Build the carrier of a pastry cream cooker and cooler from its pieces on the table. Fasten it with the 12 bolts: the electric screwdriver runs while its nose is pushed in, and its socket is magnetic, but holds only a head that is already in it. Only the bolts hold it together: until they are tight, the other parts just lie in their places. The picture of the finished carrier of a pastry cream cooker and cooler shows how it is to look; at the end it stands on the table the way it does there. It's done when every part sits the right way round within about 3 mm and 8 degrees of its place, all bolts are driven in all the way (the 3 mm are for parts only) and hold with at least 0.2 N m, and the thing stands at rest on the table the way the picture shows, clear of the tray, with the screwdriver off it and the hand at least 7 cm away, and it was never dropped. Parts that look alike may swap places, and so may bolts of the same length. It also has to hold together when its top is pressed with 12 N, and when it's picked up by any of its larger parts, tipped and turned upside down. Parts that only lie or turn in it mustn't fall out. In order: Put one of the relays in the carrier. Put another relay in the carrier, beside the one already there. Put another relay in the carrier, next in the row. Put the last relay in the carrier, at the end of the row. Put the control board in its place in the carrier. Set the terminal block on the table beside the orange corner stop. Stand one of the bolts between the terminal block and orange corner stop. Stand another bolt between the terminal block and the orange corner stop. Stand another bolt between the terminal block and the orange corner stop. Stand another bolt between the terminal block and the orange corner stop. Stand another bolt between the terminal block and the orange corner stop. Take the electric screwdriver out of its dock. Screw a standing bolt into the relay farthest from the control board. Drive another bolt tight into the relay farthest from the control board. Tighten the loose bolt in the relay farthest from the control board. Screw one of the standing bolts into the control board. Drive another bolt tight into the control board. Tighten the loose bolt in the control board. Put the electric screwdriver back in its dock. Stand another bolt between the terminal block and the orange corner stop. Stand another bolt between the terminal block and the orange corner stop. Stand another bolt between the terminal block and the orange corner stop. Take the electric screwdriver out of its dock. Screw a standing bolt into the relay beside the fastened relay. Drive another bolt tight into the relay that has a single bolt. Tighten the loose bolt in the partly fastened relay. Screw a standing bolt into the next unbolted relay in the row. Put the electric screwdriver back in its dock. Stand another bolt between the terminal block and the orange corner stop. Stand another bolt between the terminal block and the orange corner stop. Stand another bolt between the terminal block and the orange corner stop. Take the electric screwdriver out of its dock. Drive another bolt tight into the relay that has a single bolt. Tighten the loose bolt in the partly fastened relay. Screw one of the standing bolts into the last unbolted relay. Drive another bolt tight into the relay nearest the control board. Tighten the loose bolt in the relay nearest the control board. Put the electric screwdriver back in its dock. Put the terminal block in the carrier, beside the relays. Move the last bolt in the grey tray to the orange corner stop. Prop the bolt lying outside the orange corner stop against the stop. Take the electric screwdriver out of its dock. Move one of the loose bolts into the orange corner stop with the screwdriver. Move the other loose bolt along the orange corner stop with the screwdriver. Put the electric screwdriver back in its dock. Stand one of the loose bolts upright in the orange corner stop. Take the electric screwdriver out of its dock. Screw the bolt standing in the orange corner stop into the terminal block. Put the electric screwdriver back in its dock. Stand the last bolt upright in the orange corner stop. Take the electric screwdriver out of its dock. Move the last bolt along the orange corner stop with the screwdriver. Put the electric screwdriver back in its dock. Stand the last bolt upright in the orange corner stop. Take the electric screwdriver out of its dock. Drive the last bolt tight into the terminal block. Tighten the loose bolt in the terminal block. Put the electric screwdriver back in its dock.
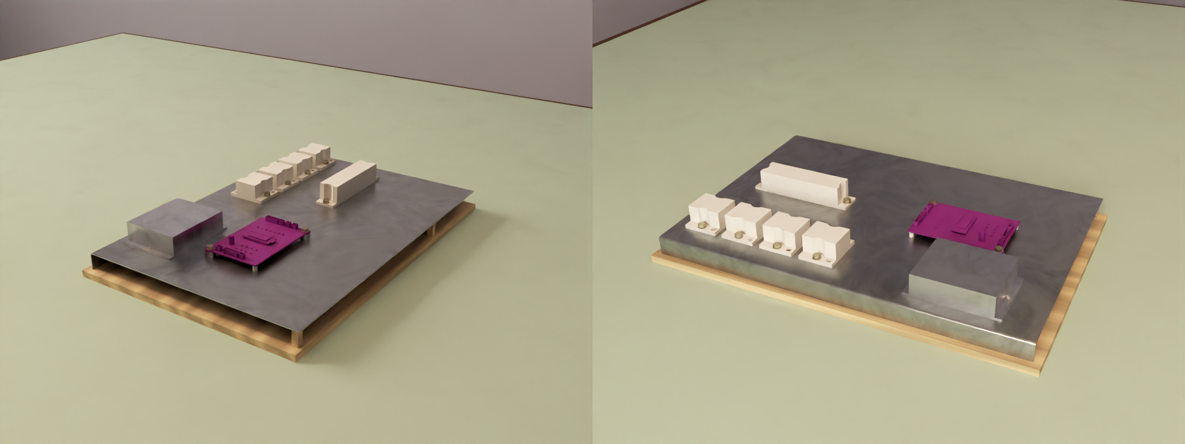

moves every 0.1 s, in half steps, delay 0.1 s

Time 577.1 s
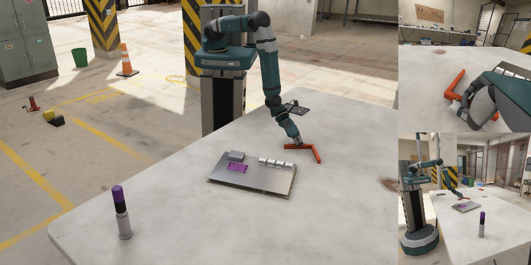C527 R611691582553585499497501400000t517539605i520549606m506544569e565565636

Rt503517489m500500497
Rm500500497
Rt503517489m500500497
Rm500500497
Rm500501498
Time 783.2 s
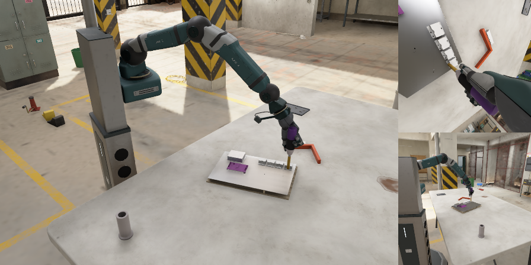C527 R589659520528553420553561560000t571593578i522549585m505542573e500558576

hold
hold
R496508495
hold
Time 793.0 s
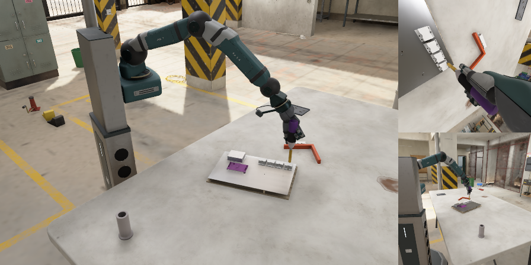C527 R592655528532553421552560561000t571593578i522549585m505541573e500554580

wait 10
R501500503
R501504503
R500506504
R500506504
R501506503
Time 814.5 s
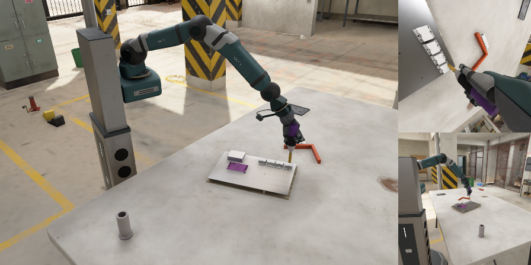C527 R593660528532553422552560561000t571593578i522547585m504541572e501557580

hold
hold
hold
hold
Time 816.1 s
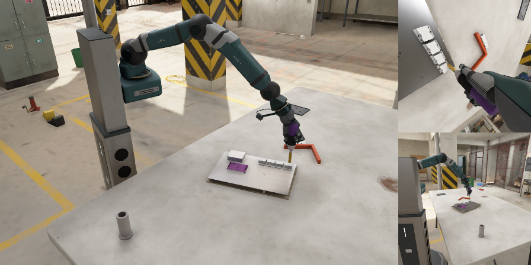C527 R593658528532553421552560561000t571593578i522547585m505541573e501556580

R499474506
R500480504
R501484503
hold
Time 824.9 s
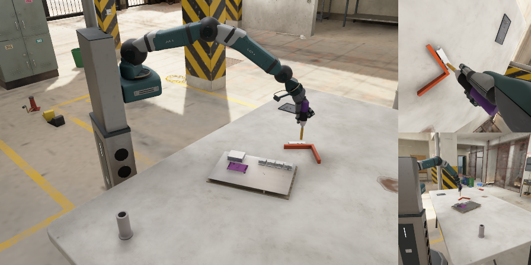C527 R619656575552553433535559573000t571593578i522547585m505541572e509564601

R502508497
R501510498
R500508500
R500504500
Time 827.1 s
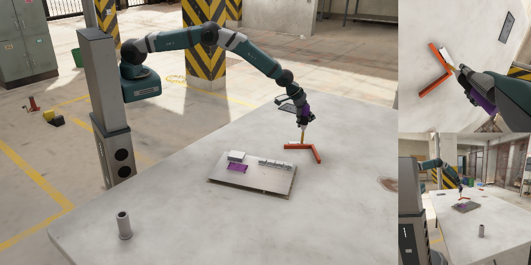C527 R619660574551553433535559573000t571593578i522547585m505541572e510567600

hold
hold
hold
hold
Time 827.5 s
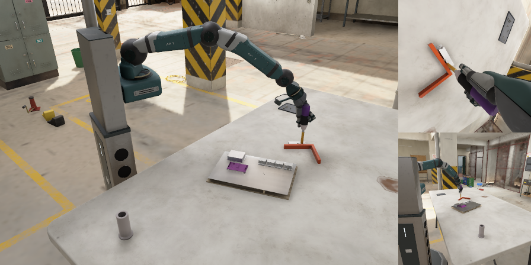C527 R619660574551553433535559573000t571593578i522546585m505541572e510568600

hold
hold
hold
hold
hold
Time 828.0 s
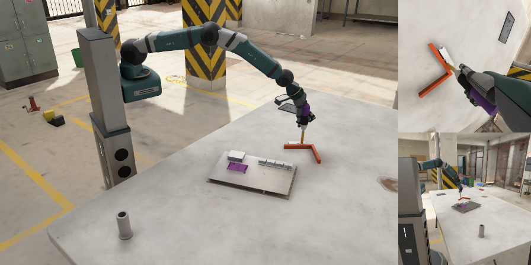C527 R619660574551553433535559573000t571593578i522546585m505541572e510568600

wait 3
R497500501
R496500500
hold
R497500501
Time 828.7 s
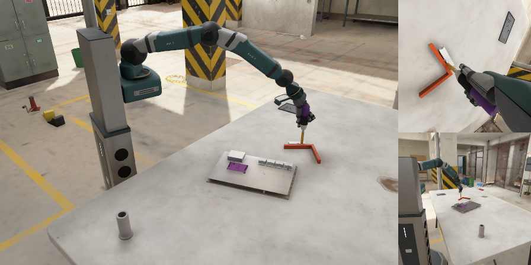C527 R619660574551553433535559573000t571593578i522547585m505541572e510567600

R503500499
R507500500
R507500500
R503500499
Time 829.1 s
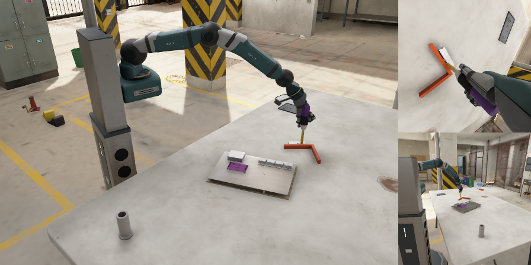C527 R620660574551554433534559573000t571593578i522546585m505541572e510569600

R496500500
R491500499
R492500497
R497500498500500500500
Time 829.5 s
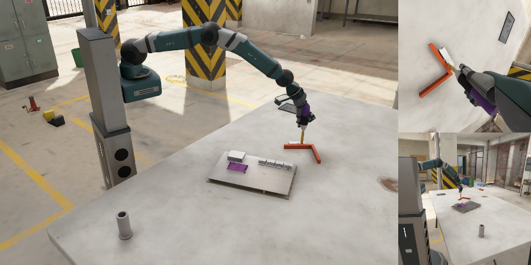C527 R619660574551553433535559573000t571593578i522546585m505541572e510567600

R504500498
R508500498
hold
hold
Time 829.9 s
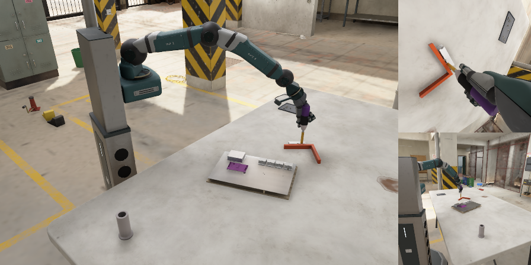C527 R620660573551554433535559573000t571593578i522546585m505541572e510568600

R497500498
R492500497
R493500496
hold
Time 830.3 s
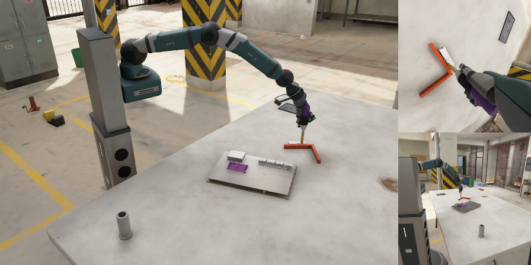C527 R619660573551553433535559573000t571593578i522547585m505541572e510567600

R505500496
R509500496500500500500
hold
hold
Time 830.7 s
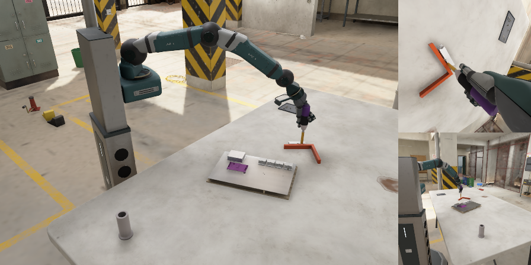C527 R620660573551554433535559573000t571593577i522547585m505541572e510568600

R498500496
R493500496
hold
R500500496
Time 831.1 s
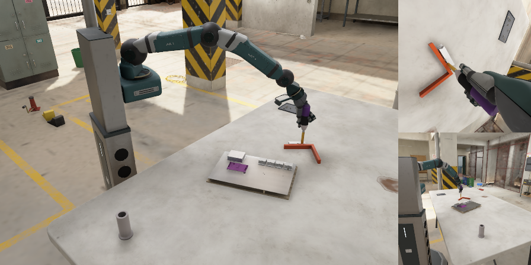C527 R619660573551553433535559573000t571593577i522547585m505541572e510567600

hold
R501500494500500500500
R500500493
hold
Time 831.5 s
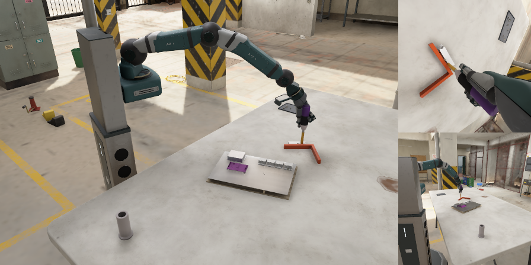C527 R619660573550554432535558573000t571593577i522547584m505541572e510568600

hold
hold
hold
hold
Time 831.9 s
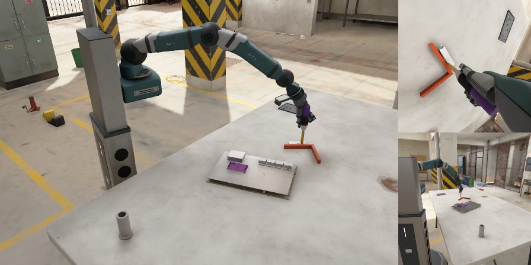C527 R619660573550554432536558573000t571593577i522547584m505541572e510568600

hold
hold
hold
hold
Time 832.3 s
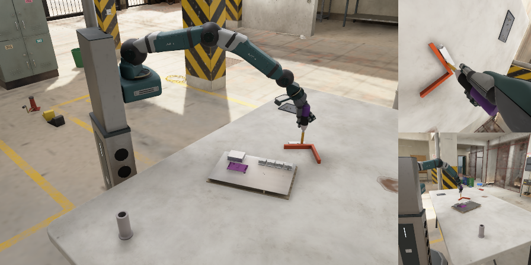C527 R619660573550554432536558573000t571593577i522547584m505541572e510568600

hold
hold
hold
hold
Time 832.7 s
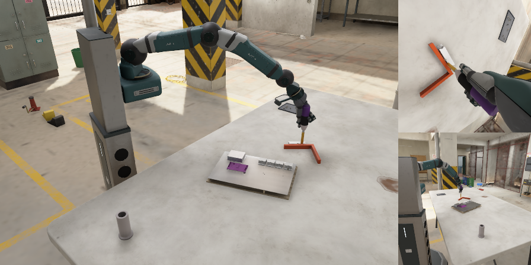C527 R619660573550554432536558573000t571593577i522547584m505541572e510568600

R500502496
R501502498
R501504498
R499506497
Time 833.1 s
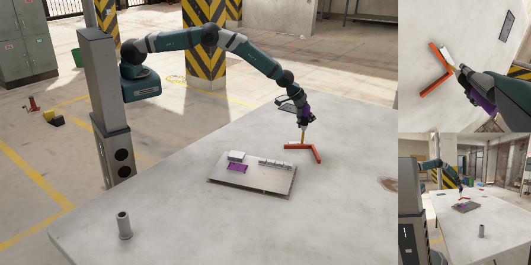C527 R620660573551554432535558573000t571593577i522546584m505541572e510568600

R499508497
R499508497
hold
R499506497
R499502497
R498500499
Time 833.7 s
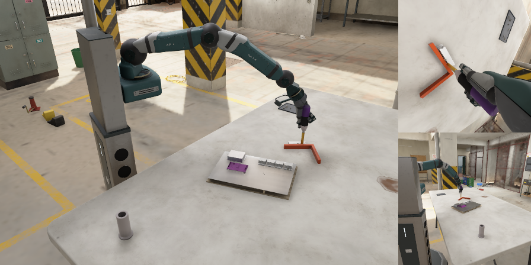C527 R620661573551554433535558573000t571593577i522546584m504541572e510569600

R500498500
R499494502500498500500
R499492502
R499490502
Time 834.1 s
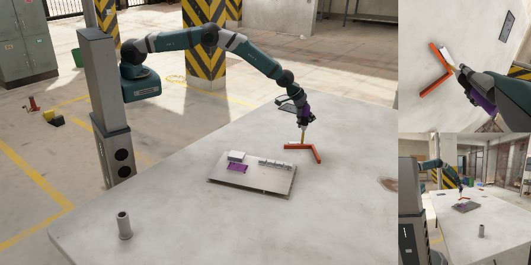C527 R619660573551554433535559573000t571593577i522546584m505541572e510568600

R499488502
R499486502
R499486502
R497484505
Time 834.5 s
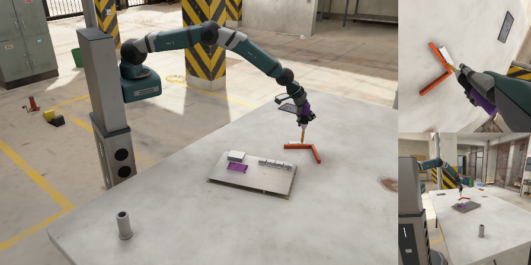C527 R619658573551553433535559573000t571593577i522546584m505541572e510566600

R496482514
R496484518500498500500
R494494513
hold
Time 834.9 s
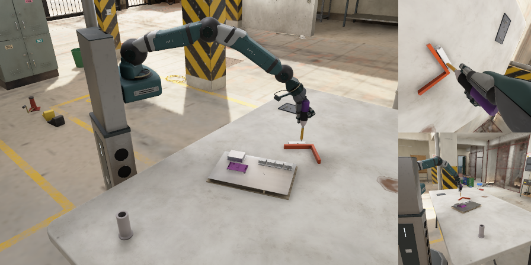C527 R619655575552553433534559573000t571593577i522546584m505541572e509563601

hold
R501500503
hold
hold
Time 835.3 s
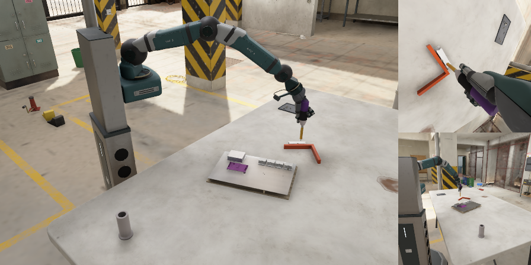C527 R618655575552553433534559573000t571593577i522546584m505541572e509563601

hold
hold
hold
hold
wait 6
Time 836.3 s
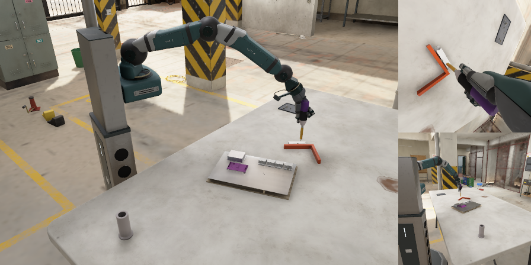C527 R618655575552553433534559573000t571593577i522546584m505541572e509563601

hold
R497496501
R486486492
R472474480502504501500
R452464468502508501500
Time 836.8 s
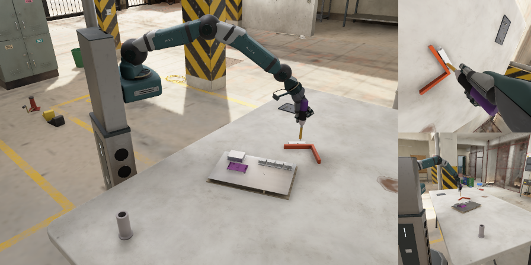C527 R616652573551553432535559573000t571593577i522546584m505541572e508558600

R434464454502508501500
R423472450500510500500
R417484451502510501500
R414492453501512503500
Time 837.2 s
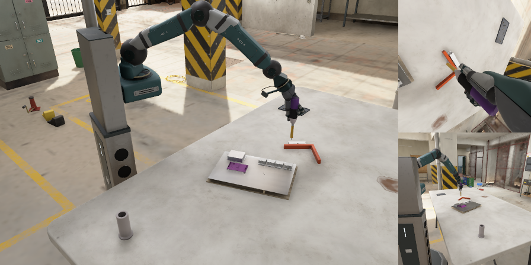C527 R602647564547553429540559571000t571593577i522546584m505541572e502547597

R413496455501512503500
R413496455502512501500
R412496457502512501500
R412498459502512501500
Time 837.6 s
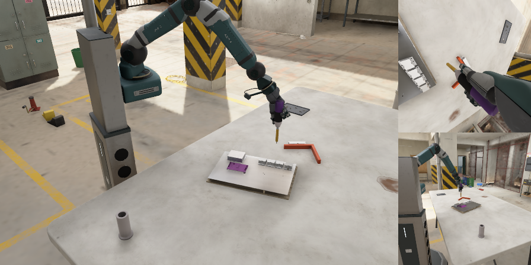C527 R583646555541553426545559567000t571593577i522546584m505541572e494536593

R411498461501512503500
R407498464501512503500
R408496466500512500500
R408498466500514500500
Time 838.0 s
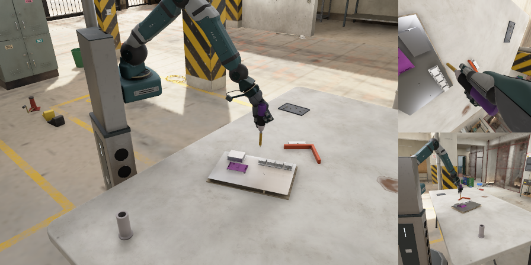C527 R561646546534553422552559562000t571593577i522546584m505541572e484527589

R407500464502514501500
R406508465501514503500
R408516471502514501500
R417522482502512501500
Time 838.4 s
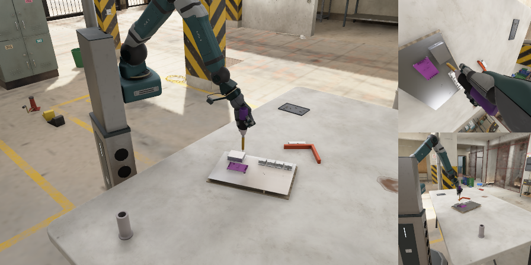C527 R543647540526553419557559557000t571593577i522546584m505541572e479523586

R431526490502510501500
R453528492
R476524492500504500500
R492514495
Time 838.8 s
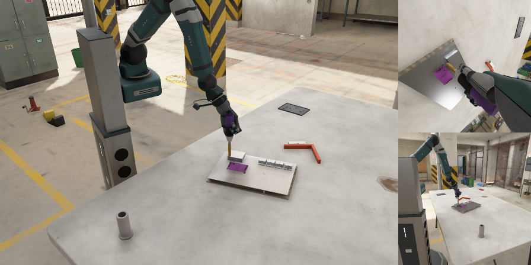C527 R530653538521553418560559554000t571593577i522546584m505541572e477523582

R496504500
hold
R501498503502500501500
hold
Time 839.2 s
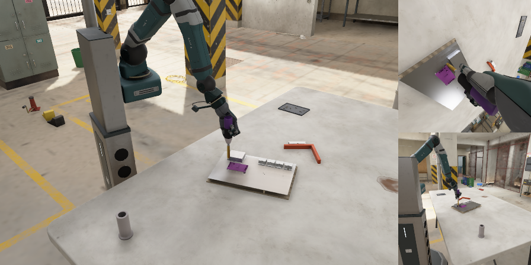C527 R529654537521553418561559553000t571593577i522546584m505541572e478524581

hold
hold
hold
hold
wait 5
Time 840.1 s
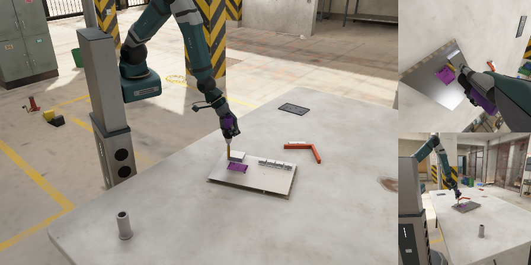C527 R529654537520553418561559553000t571593577i522546584m505541572e478524581

hold
R501500503
R501504503
R501508503
R501508503
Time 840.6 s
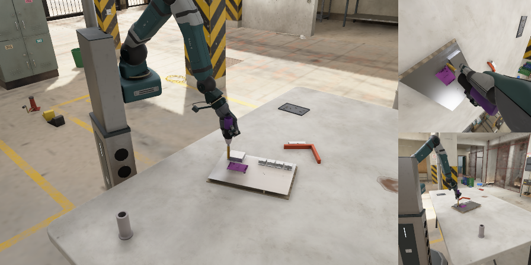C527 R529655538520553418561559553000t571593577i522546584m505541572e478525581

R501506503
R501504503
R501502503
hold
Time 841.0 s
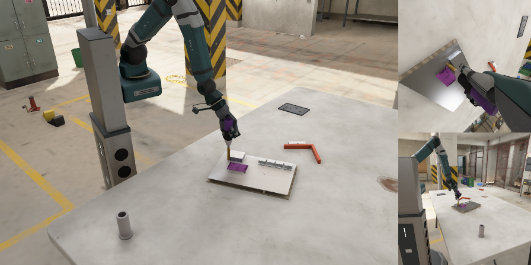C527 R529656538520553418561559553000t571593577i522546584m504541572e479526580

R501500503
hold
hold
R501498503
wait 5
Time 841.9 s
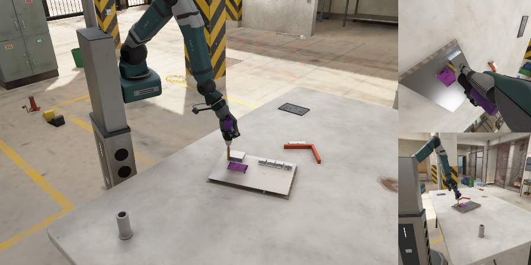C527 R529657538520553418561559553000t571593577i522546584m505541572e479526580

hold
hold
R501500503
R501502503
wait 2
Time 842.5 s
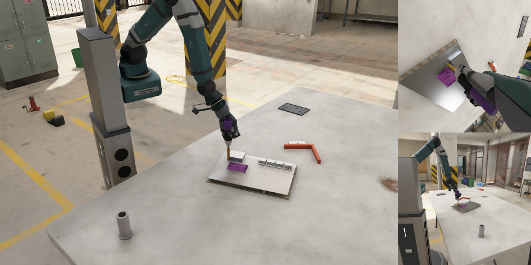C527 R529657538520553418561559553000t571593577i522546584m505541572e479526580

hold
hold
hold
hold
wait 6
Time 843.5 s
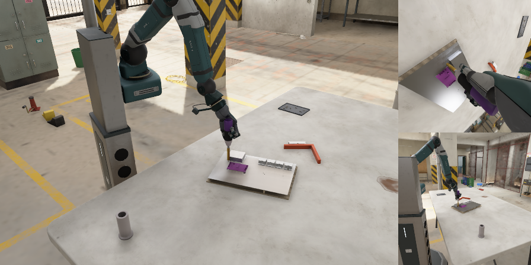C527 R529657538520553418561559553000t571593577i522546584m504541572e479526580

R501500503
hold
hold
hold
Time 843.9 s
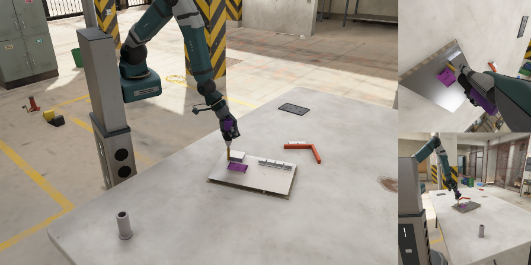C527 R529657538520553418561559553000t571593577i522546584m504541572e479526580

hold
hold
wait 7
R500490500
R500480500
